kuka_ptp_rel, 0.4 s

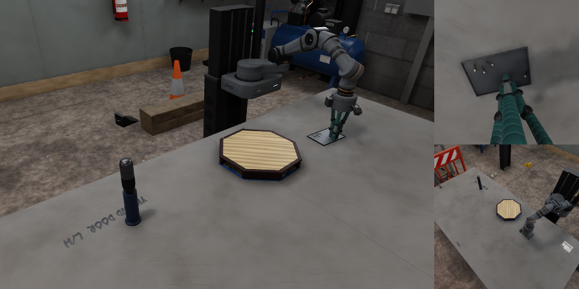R joints -60 77 52 64 -21 76 118, 592 0 16, -1 0 -100, -41 91 0, 15. Torso joints 616. Base. Camera 1182 -1231 715, -63 58 -52, 66 75 4

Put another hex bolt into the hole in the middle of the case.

PTP_REL {A1 -0.13, A2 0.15, A3 -0.07, A4 0.07, A5 0.06, A6 -0.15, A7 0.06}
GRIP(7.5)
